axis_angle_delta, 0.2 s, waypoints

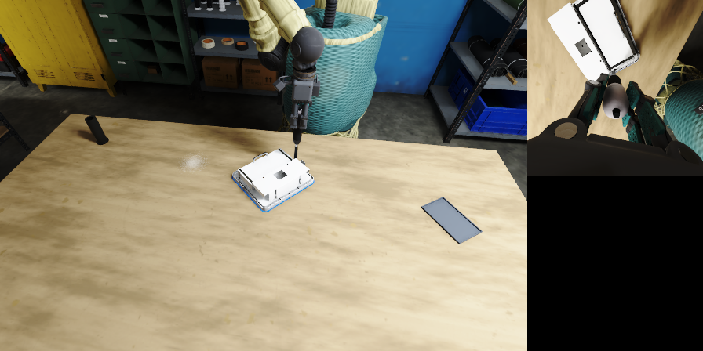R 515 102 208, 1 -1 -100, -93 -37 0, 32. Base. Camera 1216 382 750, -59 -34 -73, -50 87 -1

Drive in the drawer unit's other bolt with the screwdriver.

position: 0.0 0.0 0.1; gripper: 2.3
base: 0.0 0.0 0.0
